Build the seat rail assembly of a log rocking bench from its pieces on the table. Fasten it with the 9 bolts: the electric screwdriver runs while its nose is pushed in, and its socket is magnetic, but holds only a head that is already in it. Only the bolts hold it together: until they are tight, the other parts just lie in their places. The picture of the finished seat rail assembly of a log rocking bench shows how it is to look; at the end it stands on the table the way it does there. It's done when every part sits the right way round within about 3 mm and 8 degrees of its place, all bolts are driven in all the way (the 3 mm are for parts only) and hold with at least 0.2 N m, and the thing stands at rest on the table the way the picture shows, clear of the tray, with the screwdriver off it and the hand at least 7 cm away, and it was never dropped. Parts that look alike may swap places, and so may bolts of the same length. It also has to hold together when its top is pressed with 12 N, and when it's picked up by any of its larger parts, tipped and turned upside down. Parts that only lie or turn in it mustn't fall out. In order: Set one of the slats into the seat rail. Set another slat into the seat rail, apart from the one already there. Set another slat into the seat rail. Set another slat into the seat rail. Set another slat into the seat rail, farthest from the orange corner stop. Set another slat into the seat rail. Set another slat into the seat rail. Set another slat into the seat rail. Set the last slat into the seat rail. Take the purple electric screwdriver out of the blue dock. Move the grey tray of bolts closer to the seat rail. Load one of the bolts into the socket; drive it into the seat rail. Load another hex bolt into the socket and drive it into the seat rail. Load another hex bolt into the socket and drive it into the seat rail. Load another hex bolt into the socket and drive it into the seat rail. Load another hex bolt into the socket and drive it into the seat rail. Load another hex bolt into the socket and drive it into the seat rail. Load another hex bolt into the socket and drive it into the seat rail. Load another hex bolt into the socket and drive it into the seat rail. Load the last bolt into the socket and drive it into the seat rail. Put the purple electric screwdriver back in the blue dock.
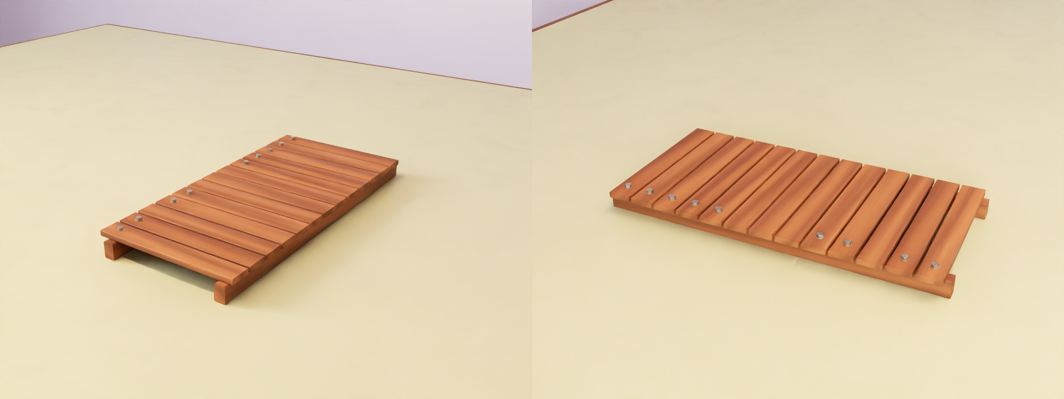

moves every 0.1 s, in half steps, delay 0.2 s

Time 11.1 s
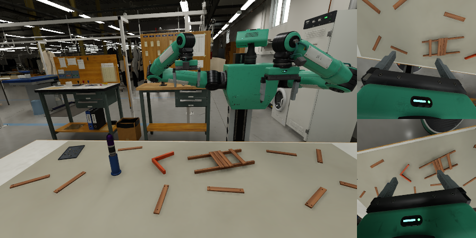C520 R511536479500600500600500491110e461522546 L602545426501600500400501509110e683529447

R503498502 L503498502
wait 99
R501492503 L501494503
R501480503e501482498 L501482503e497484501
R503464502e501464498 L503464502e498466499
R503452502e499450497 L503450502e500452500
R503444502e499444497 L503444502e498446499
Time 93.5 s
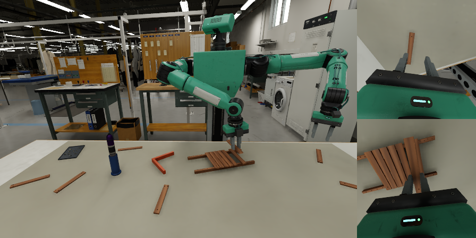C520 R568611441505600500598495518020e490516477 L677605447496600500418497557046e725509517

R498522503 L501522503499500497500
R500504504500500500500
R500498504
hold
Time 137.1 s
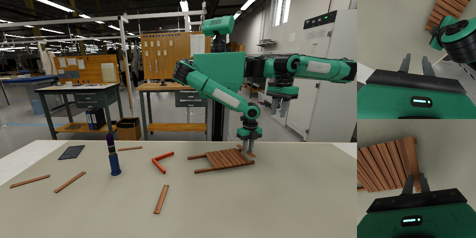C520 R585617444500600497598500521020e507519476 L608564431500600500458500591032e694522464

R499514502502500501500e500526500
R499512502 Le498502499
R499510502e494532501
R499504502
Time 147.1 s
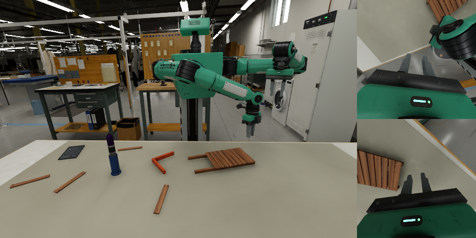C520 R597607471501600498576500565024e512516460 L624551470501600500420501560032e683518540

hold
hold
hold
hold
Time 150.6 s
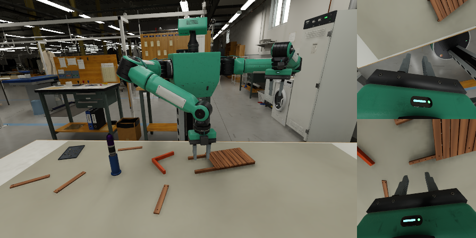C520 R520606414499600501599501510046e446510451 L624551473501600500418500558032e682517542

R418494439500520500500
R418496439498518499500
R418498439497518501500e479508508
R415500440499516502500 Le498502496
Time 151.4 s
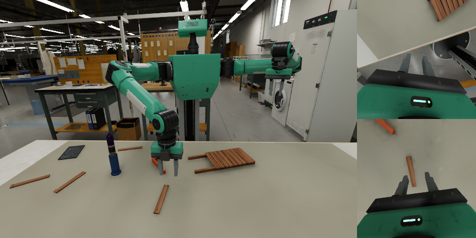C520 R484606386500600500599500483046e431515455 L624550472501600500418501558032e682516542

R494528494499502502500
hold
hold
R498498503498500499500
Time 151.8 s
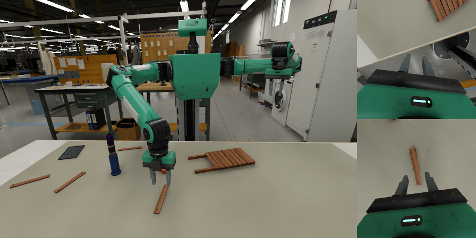C520 R480612384499600500598501481046e432519454 L624551472501600500418500558032e682517542

R499498502
hold
hold
hold
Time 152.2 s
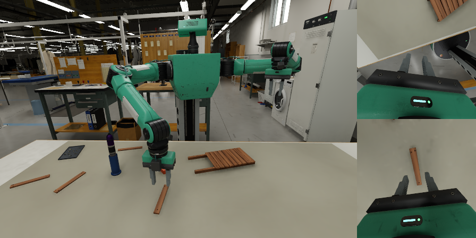C520 R480612384500600500598500481046e432519455 L624551472501600500418501558032e682517542

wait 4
R500506507500500500497
R500518514
R502534520
R501544524
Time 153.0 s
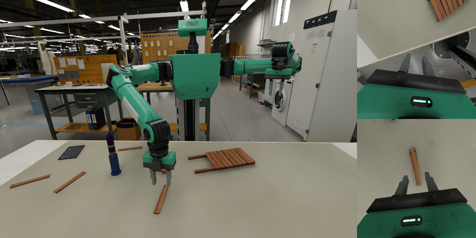C520 R481614385500600500598500481046e431520455 L624551472501600500418500558032e682517542

R501548522
R500546514
R500538507500500500497
R500528504
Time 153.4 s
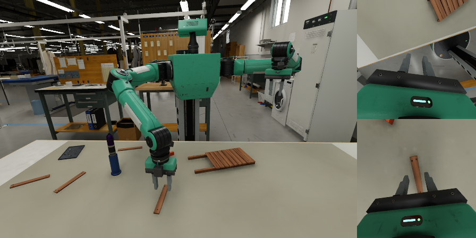C520 R481624389500600500598500481043e431524455 L624551472501600500418501558032e682517542

R499514502500500500497
R499504502
R499500502498500499497
hold
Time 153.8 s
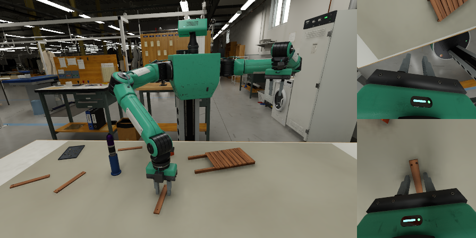C520 R481628389500600500598500481037e432527455 L624551472501600500418500558032e682517542

hold
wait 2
R499498502500500500466
hold
hold
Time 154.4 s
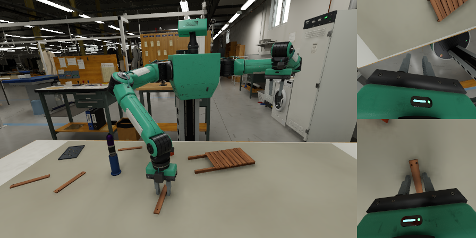C520 R481628389500600499598500481023e432527455 L624551472501600500418500558032e682517542

hold
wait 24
R501484503 L485500498500496504500
R501464503 L465504488500488512500
R501444506506502494500 L439506476502478520500
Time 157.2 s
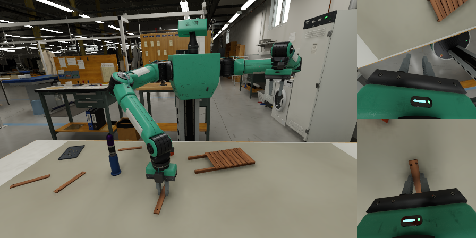C520 R481627389500600500598500481020e432527455 L623551472500600500418500557032e682518541

R505430510516504486500 L419508468503466530500
R516420527527508475500e484486507 L406510465507456538500
R530412542539512463500 L402510465511448542500
R541416556546514456500 L403508466516444546500
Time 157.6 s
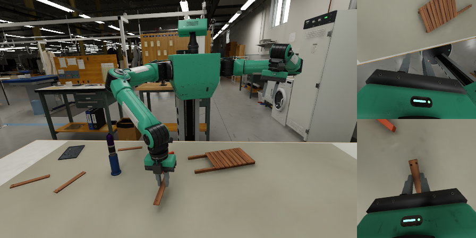C520 R483614391510599510597493478020e427522456 L608553466480598501409481536032e679520534

R545428563549514451500 L409510469523444547500
R549428566551516449500 L416504469526444545500
R549430566551516449500 L419504471530444542500
R548432563549518448500e477536514 L421502472536446541500
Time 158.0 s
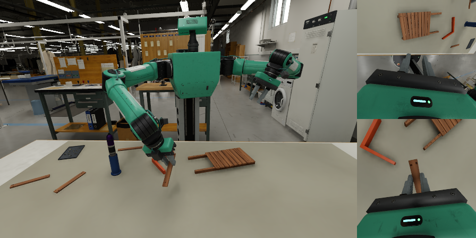C520 R492597403544581538588471461020e422525459 L588555458449586501414450493032e675526528

R547432560549520448500 L421502472538446540500e483534475
R545432556549520448500 L425502470541448540500
R542428554549522448500 L427498469542450538500
R542428554549524448500 L427502469547452538500
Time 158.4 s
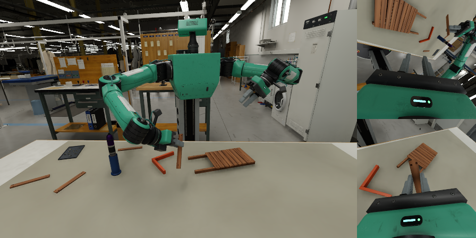C520 R502583415573543552568460438020e415533464 L572556452427569498442437448032e672533523

R544428554548526450500e462544535 L426502468548454537500
R544426554547528451500 L424504467551454536500e473528471
R546424555547530454500 L421506468552456534500
R547426550542528458500 L423504469548460532500
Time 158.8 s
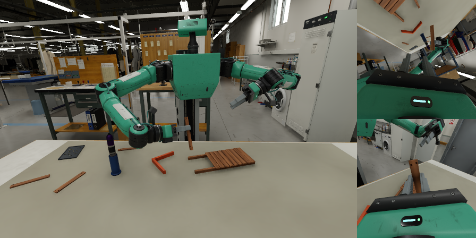C520 R511568426590496544540465415020e406541472 L556557444413549492481452414032e667540517

R546436543536524466500 L424508471543464529500
R547452531526518476500 L435510476531474522500
R543470522515510488500 L448512484518486513500
R530484512506504494500 L469510493508494505500
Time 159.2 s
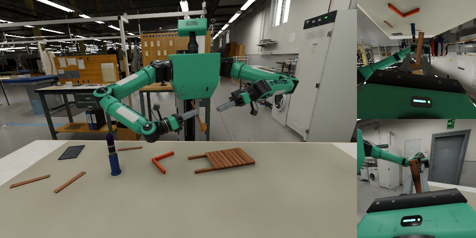C520 R521554435591465523517482403020e401548478 L540558438408535482511481403032e660545511

R515492507 L487504499
Le500494496
Re501494494
hold
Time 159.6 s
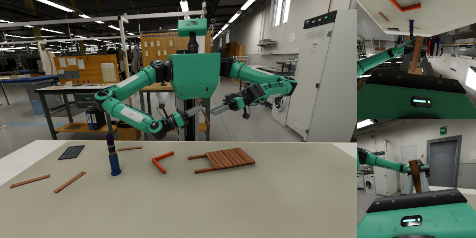C520 R524552436590462520515484402020e402550478 L536560437408533481514485402032e657546508

hold
hold
hold
hold
hold
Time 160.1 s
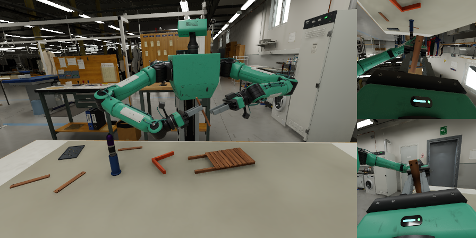C520 R524552436590462520515484402020e401549478 L536560437408533481514485402032e658545508

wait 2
L498500503
L488504500
L478506498498498499500
L473506498
L472506499
L477506500
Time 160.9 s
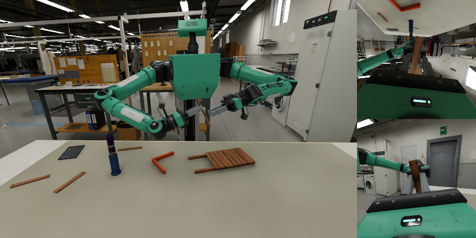C520 R524552436590462520515484402020e402549478 L532561436408533480515484402032e655545506

L482504498
L489502498
hold
L499498502
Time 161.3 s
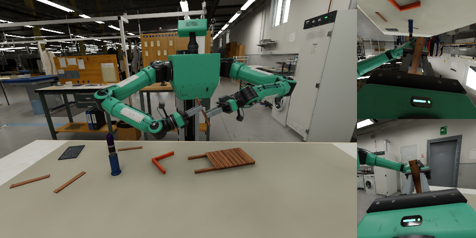C520 R524552436590462520515484402020e402549478 L528563435408533480515484402032e653545504

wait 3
L501498503
hold
L501498503498500499468
hold
hold
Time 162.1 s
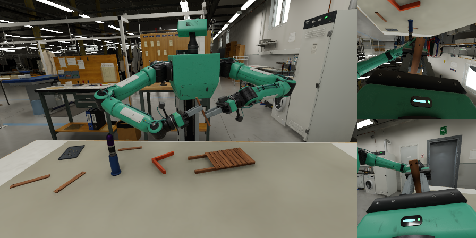C520 R524552436590462520515484402020e401549478 L528563435408534480515483403020e652545503

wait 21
R502498501500500500515
R502498501500500500513
hold
hold
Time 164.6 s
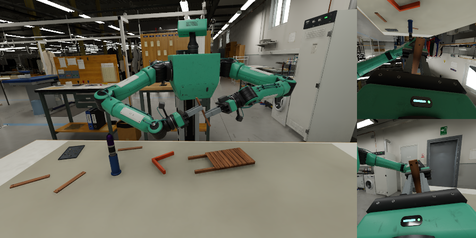C520 R524552436590462520515484403032e402549478 L528563435408534480515483403019e652545503

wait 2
R493500503 L502498504
R475508499 L511498505498502499500
R453516492501500503500 L516502505495504497500
R432518488504498509500 L513512506492508490500
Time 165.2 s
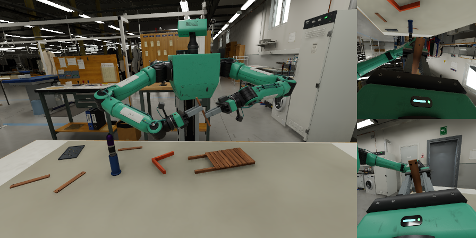C520 R522553436590462520515484403033e401549479 L529563435408534480514483403019e653545503

R418506489507494516500 L507524504490512486500
R411480487510490522500e458444526 L503532502486516482500
R415458489512490526514 L501534503483518478500
R421442491514492530500 L500534504483520475500
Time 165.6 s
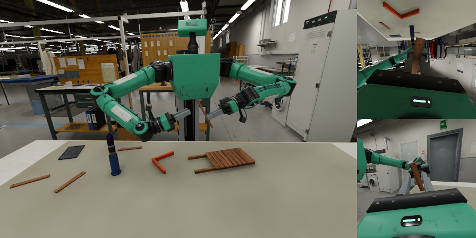C520 R506554433593471522520491403033e392542484 L530568436410541485504474403019e652545503

R420440493518492535500 L500536504481522474500
R418444492519494538500 L501536503481522474500
R415458489522498540500 L503532502483522475500
R407478487523500543500e475456532 L503532502483522475500e477476476
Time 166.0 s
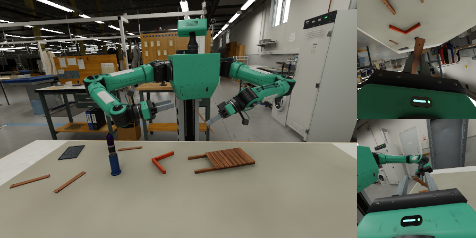C520 R488543430597491525525509404047e383529493 L530575436417555492484463409019e648543499

R402500486526504545500 L503532502483522475500
R398518486529508548500 L503530502482524472500
R400532487530512550500 L503530502484524473500
R399538484530516550500 L503530502484524473500
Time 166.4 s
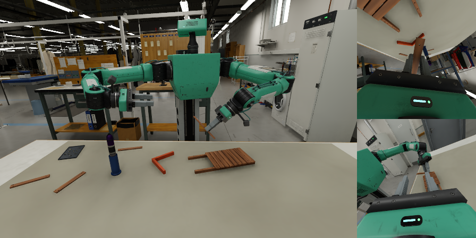C520 R470541427596514523518531407047e379523498 L530582436426567496465457417019e645539496

R399542484532520551500 L503530502486522473500
R397544483533526553500 L504528500485522472500
R400544483531530552500 L504528500486524473500
R402546484529534551500 L504530500486524473500
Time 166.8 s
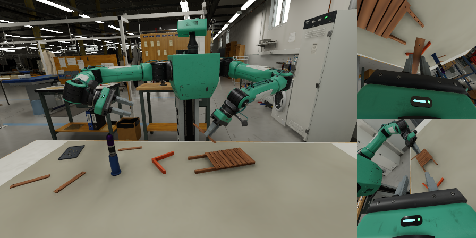C520 R447550423588544518490554416047e376520504 L531588435441581500442458430019e639535491

R403550485529538551500e498488503 L504530500486524473500
R405556486529542551500 L503530502487524471500
R407562487527546547500 L506530501489524472500
R411570487524548548500 L506534501490524470500
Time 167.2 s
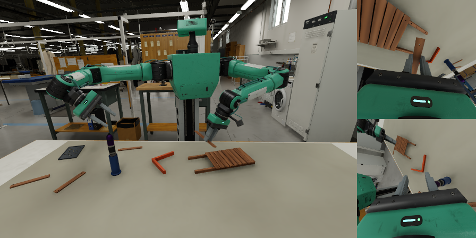C520 R423562419567573509444559442047e375518507 L531596435461592500421467448019e630529485

R413574488521550546500 L506534499490524470500
R418576489518550544500 L506534499490522470500
R418576489516550543500 L507532500491522473500
R419576490513550539500 L507532500493520474500
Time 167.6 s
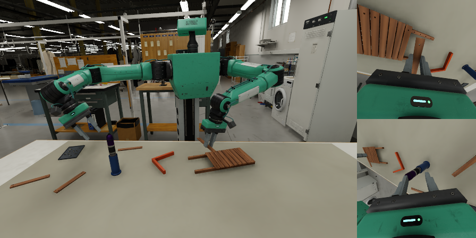C520 R404578416542591503412542477047e374519508 L532604435481598499408482465019e621526481

R421574491510550537500 L506530499495516478500
R420576493508548536500 L504526500495512481500e460496489
R425574491506544532500e513504471 L506524501497510486500
R437572491504538528500 L503526502498506492500
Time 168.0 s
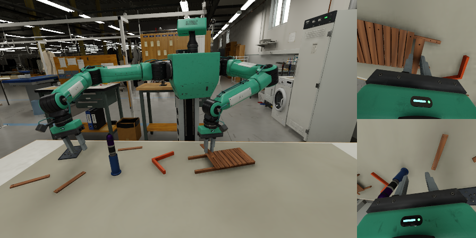C520 R386595414517599501402516515047e376520505 L533610434498600496403497477019e613526479

R455566493501530522500 L501526503
R475560499500518514500 L501522503
R493544500499508509500 L502516504
R502518501
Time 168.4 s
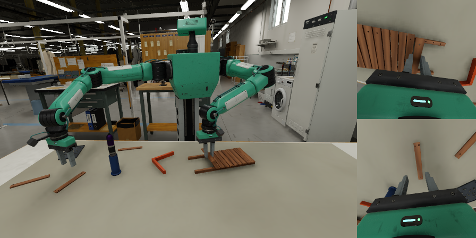C520 R375609412501600501407501537047e378522500 L534616434501600496402501480019e610528478

R503502502
R502496504500500500500
hold
R502498501
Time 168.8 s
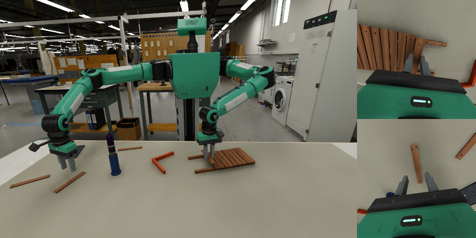C520 R375612412500600501407499538047e379523499 L534617434501600495402500480019e610528479

hold
hold
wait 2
L501502503500500500506
L502508501
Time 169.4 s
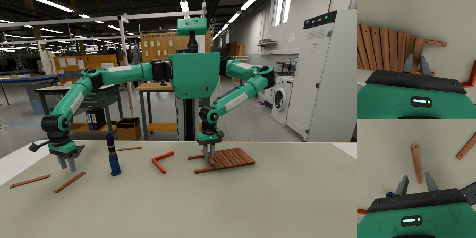C520 R375612412500600501407499538047e379523499 L534617434501600495402500480019e610529479

L502514501
L502516501
L502514501499498502500
L501508503
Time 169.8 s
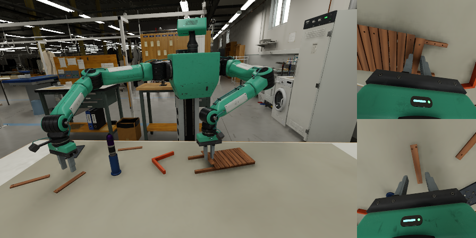C520 R375612412500600501407499538047e379523499 L534619434501600496402500480020e609531479

L501506503
L501504503
L501504503
L501504503
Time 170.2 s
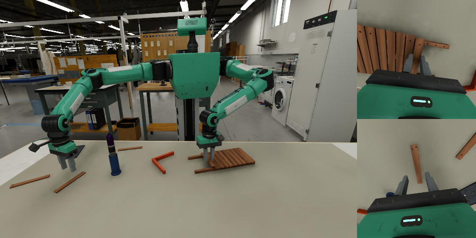C520 R375612412500600501407499538047e379523499 L534622434501600495402500479020e609532479

hold
hold
hold
hold
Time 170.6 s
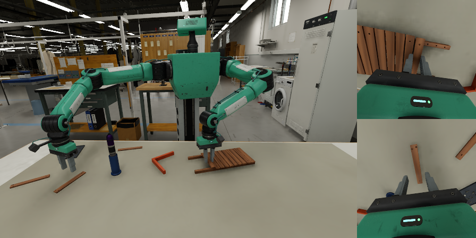C520 R375612412500600501407499538047e379523499 L534622434501600496402500479020e609532479

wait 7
L503500502
L503500502498500499500
L503498502497500498500
L501498503496500500500
hold
hold
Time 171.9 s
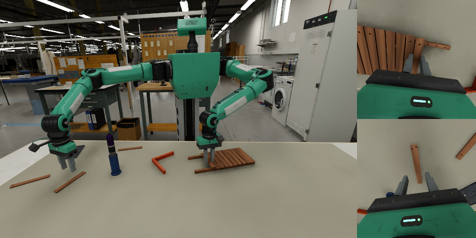C520 R375612412500600501407499538047e379523499 L534622434501600494402500479020e609532479

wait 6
L502498501498500499514
L502498501498500499504
hold
hold
